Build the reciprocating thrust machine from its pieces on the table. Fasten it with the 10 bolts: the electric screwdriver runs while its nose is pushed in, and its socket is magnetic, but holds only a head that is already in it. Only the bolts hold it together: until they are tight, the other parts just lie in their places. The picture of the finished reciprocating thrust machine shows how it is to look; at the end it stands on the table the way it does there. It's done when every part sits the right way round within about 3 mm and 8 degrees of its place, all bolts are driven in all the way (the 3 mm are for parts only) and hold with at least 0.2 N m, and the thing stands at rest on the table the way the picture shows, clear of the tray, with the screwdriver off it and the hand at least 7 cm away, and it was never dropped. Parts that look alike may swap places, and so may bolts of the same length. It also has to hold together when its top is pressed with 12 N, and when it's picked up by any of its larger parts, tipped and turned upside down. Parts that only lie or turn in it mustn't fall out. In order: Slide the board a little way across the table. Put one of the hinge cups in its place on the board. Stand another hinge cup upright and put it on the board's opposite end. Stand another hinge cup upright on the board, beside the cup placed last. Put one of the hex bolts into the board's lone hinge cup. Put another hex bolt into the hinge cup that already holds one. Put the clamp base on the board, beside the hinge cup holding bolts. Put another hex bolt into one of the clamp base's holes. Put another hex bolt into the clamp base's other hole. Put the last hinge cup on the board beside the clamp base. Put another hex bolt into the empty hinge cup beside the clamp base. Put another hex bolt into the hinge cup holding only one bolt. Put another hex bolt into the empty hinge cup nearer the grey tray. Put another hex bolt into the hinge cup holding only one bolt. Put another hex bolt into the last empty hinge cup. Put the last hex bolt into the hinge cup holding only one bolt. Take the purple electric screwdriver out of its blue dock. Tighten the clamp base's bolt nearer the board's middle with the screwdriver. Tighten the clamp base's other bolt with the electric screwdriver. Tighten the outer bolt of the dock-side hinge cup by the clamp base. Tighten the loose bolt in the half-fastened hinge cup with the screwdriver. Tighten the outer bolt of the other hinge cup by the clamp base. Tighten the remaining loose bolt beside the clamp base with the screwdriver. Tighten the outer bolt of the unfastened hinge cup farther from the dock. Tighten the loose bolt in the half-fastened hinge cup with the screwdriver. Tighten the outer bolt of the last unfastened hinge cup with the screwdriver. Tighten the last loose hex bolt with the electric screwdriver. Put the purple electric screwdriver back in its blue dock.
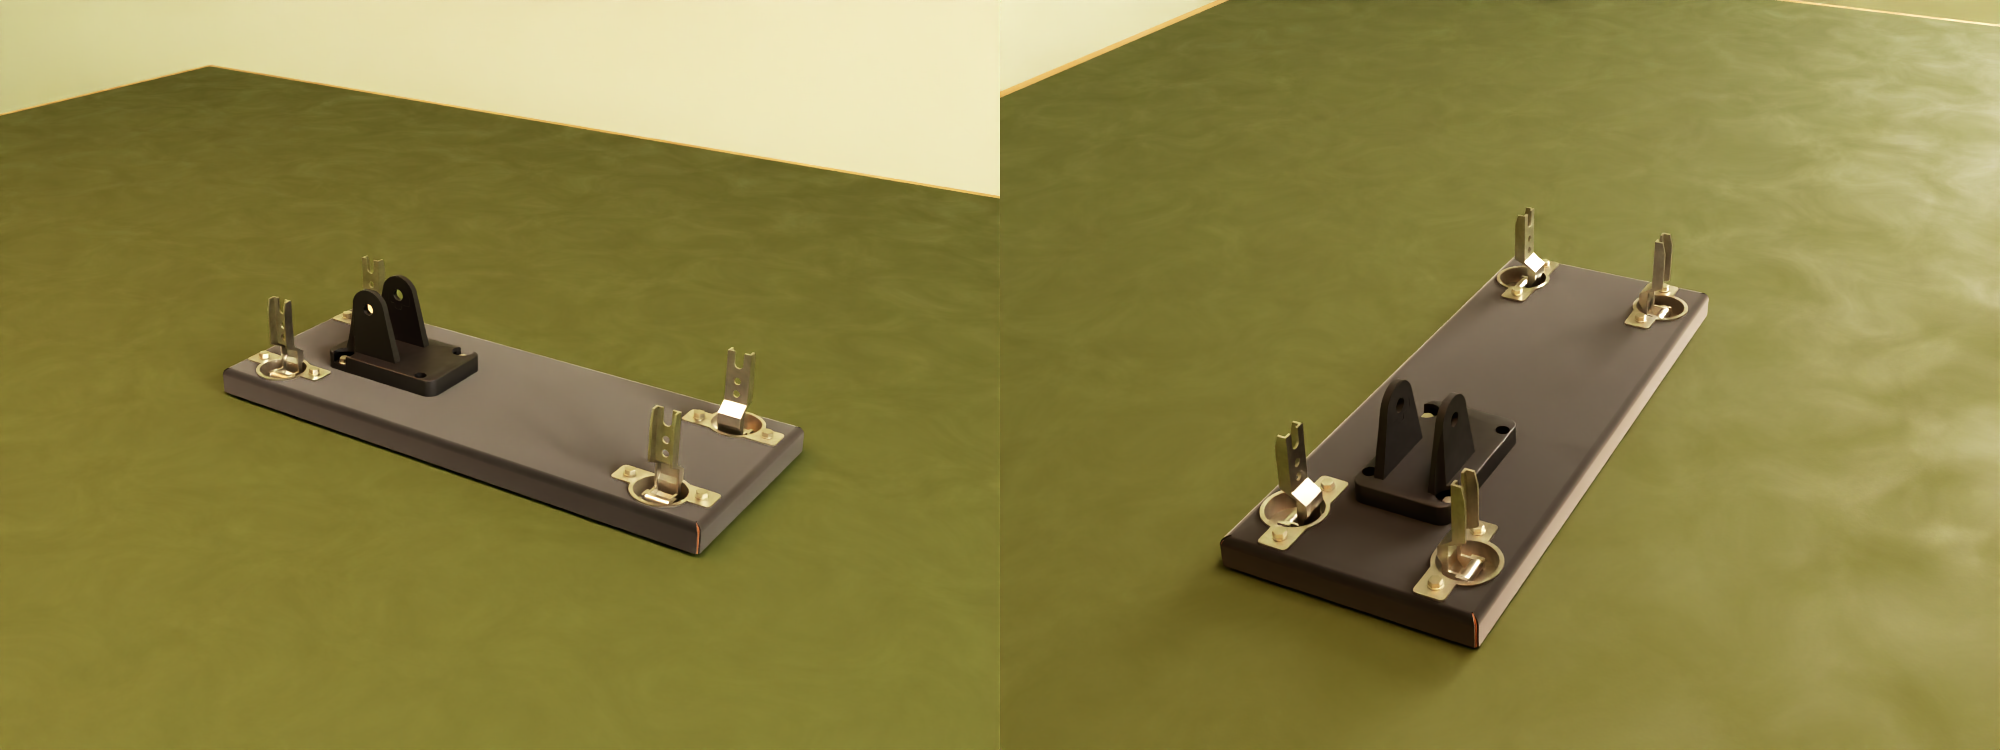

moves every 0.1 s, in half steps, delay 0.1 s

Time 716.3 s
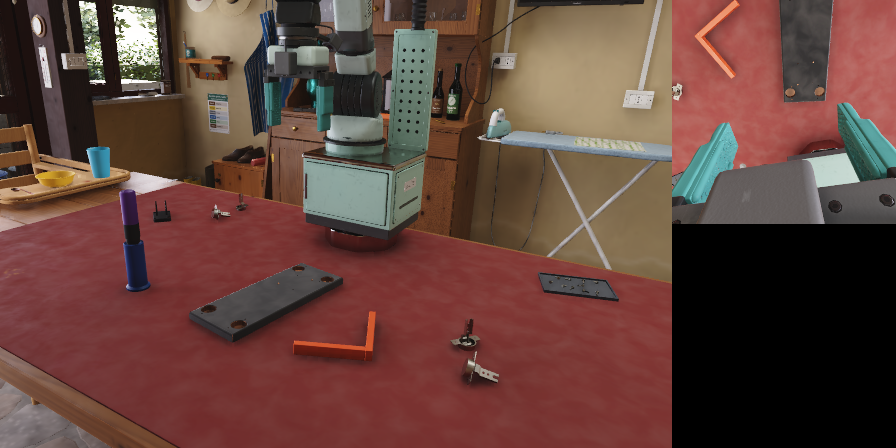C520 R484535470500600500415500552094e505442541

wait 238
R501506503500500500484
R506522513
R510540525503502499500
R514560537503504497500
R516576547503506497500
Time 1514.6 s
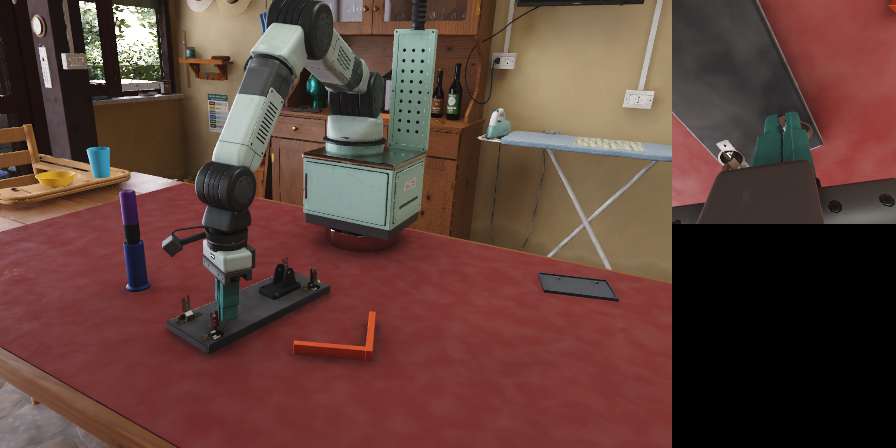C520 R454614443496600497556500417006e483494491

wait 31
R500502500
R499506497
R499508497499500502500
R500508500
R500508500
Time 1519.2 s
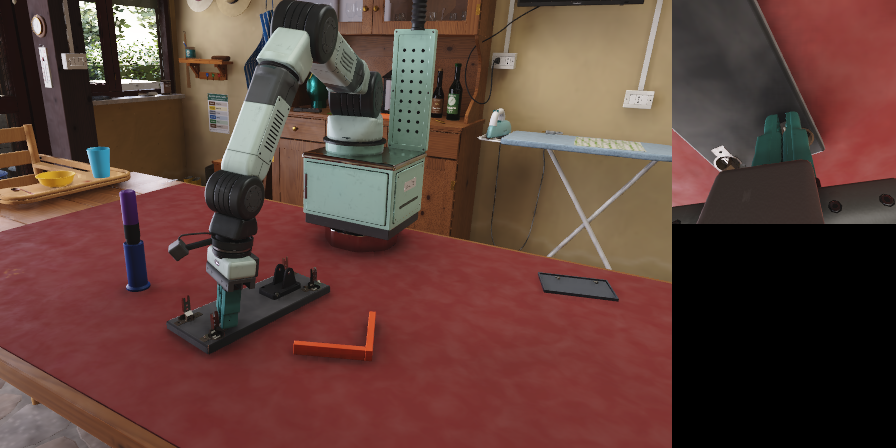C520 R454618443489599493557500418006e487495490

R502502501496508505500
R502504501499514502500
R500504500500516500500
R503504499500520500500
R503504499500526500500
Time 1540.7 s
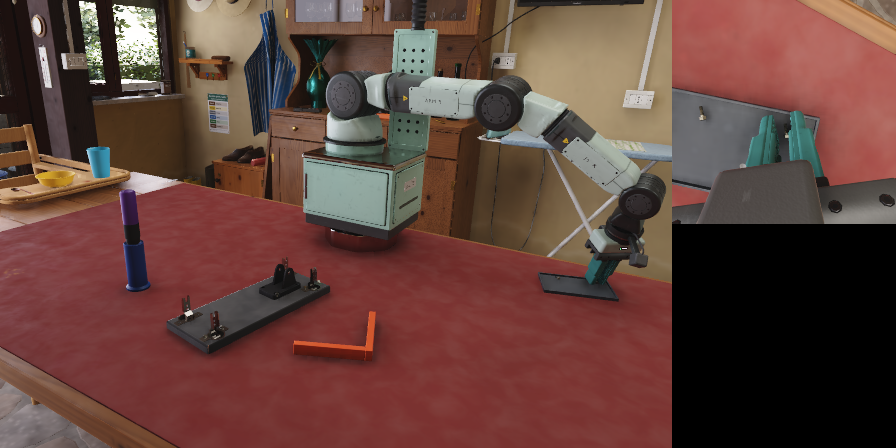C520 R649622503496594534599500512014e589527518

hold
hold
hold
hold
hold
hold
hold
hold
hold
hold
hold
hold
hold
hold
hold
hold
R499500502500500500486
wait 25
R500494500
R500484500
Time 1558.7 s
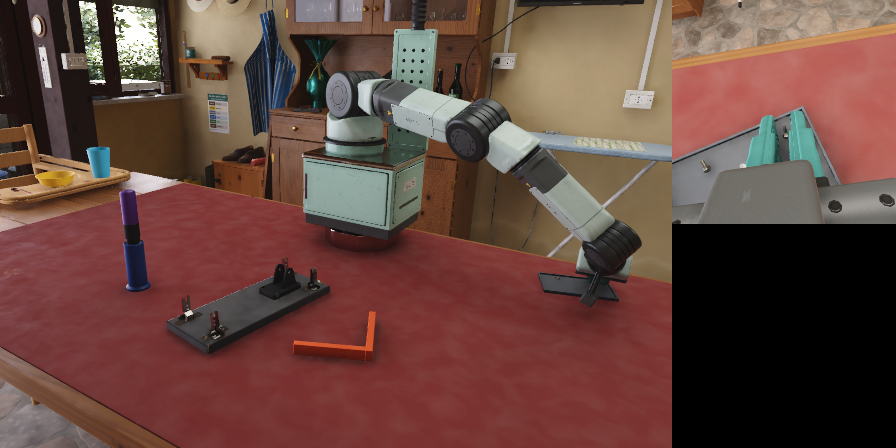C520 R650620502538561570588500452014e572539500

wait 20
R500500500500500500486
hold
hold
hold
hold
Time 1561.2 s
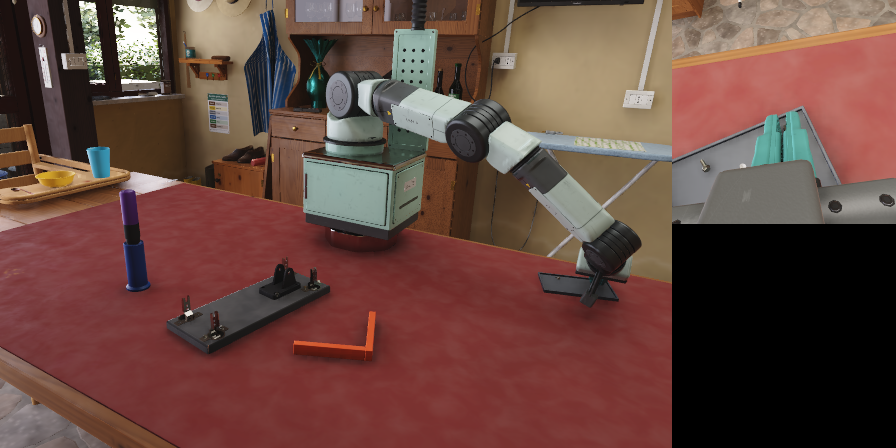C520 R650620502538561570588500452006e572539500

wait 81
R498486495
R494468489
R481454482500504504500
R464448478501508509500
R439464475501518515500e459412472
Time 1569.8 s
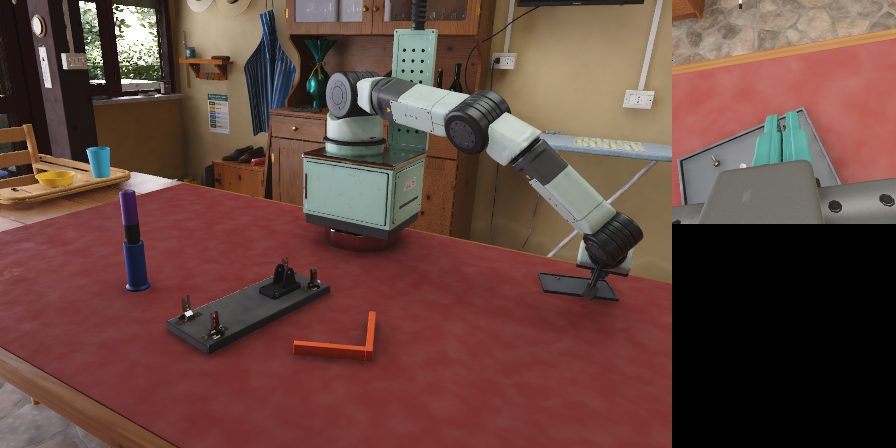C520 R648614500538561569587501451006e570533498

R416482474502528522500
R401494473505534527500
R399496474505536527500
R397496473503538527500
R399498474503538525500
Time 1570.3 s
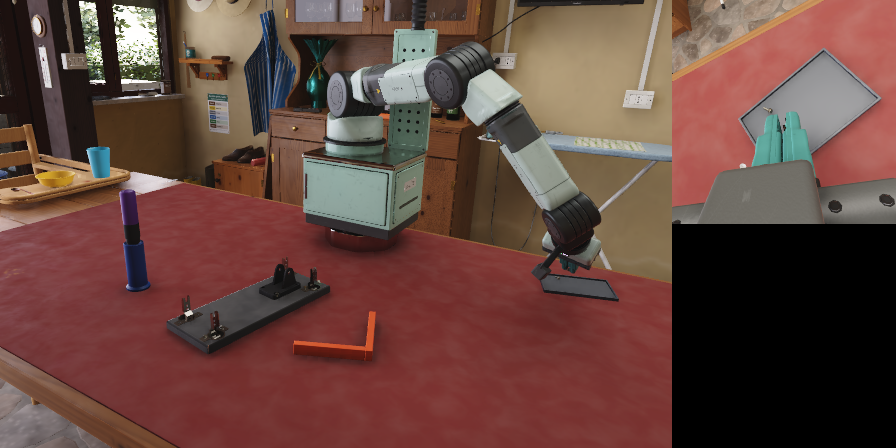C520 R626609493542568560569519430006e555510491

R397496472503538525500e448440497
R399494472504538523500
R399494472504540523500
R397496473504540523500
R401496473503540520500e455456506
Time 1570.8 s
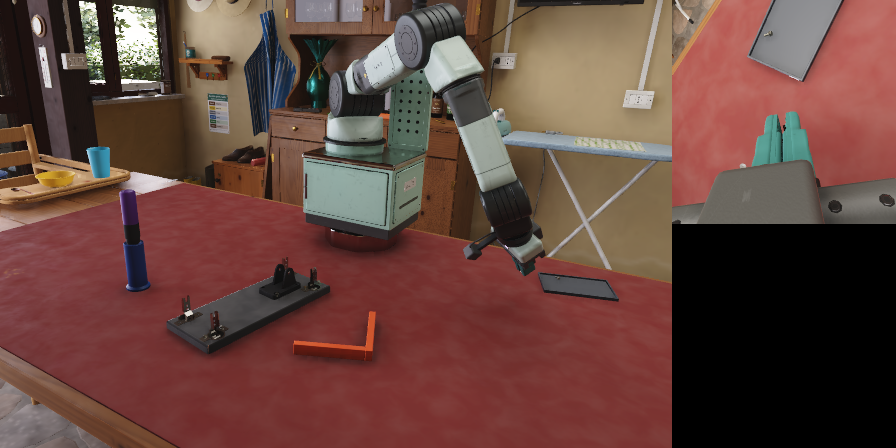C520 R599608486546576546534533412006e540495489

R400496470504542519500
R397496472504544519500
R397496473504542519500
R399496474504542517500
R397496472504544517500
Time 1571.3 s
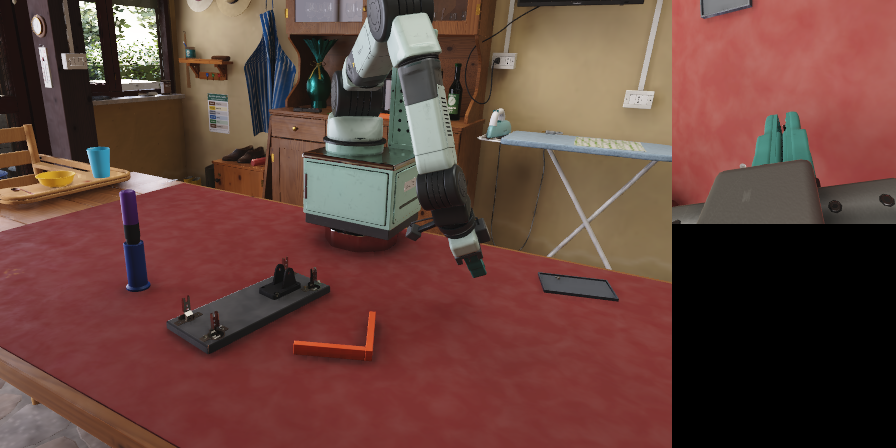C520 R572607479547583530491538408006e526484491

R397496472504544517500e466476511
R399496474504544517500
R397496473505544515500
R395496473505544515500
R397498473507544515500
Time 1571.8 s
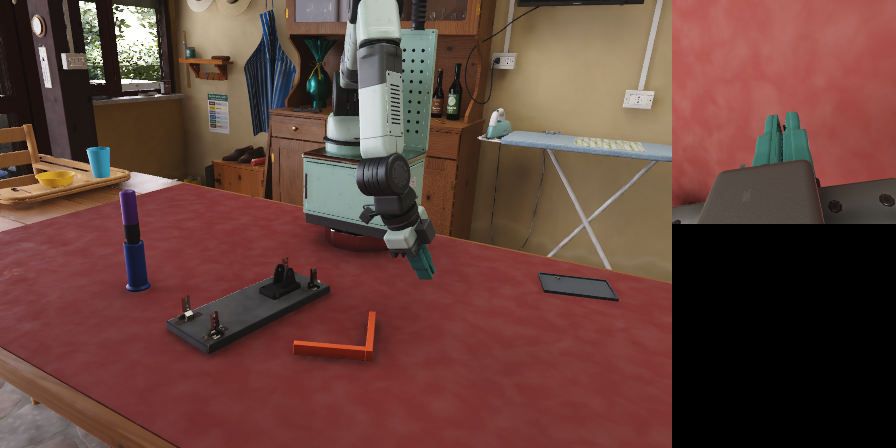C520 R544606471544589515450538422006e515478494

R395498473507546515500
R399496474506546513500e480496503
R394496475506546513500
R397496473508546514500
R395496473508546514500
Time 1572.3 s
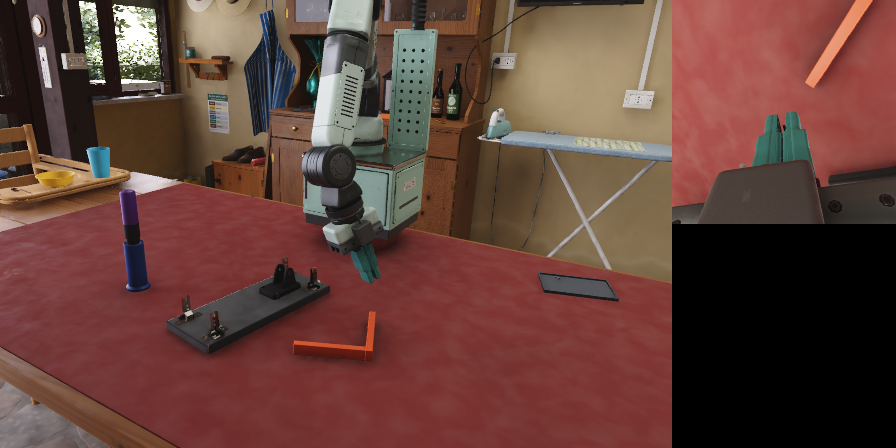C520 R513605464535594503416533456006e507477495

R394496475508546514500
R393496476508546512500
R396496475508546512500
R394496475510546512500e493526485
R393494476510546512500
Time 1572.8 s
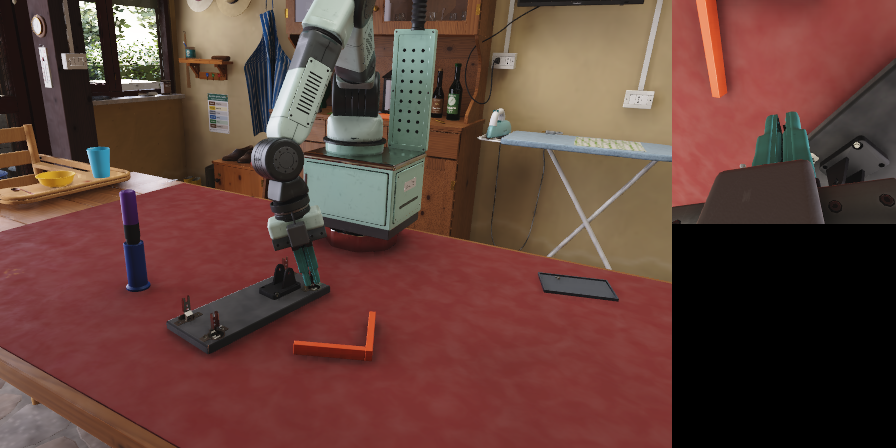C520 R488604457525597498403525494006e503479494

R393494476508548512500
R395494477508546512500
R393494476509546510500
R393494476508548512500
R393496476508548512500e473554481
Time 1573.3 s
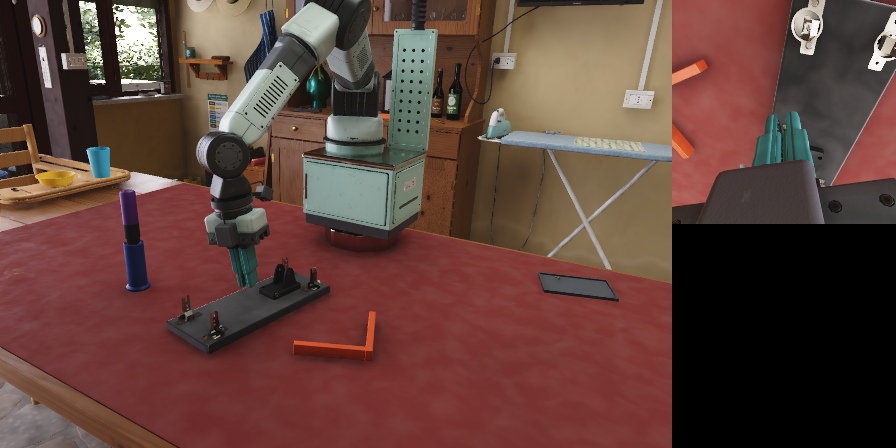C520 R460602451514599499408514537006e498489490

R399498479508546512500
R406500483507542509500
R426506487505536508500
R450516490504526506500
R472532494500514504500
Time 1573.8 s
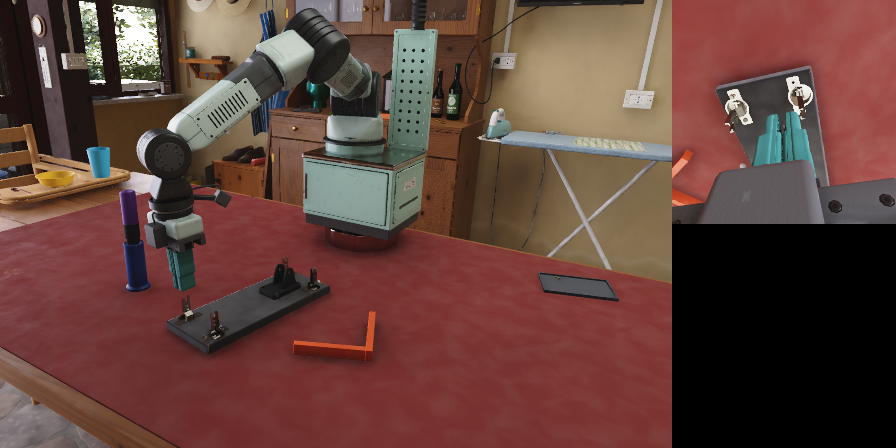C520 R433602446505600503431501572006e488505486

R485544499499504502500
R494546498
R498536499
R498522499
R500514500
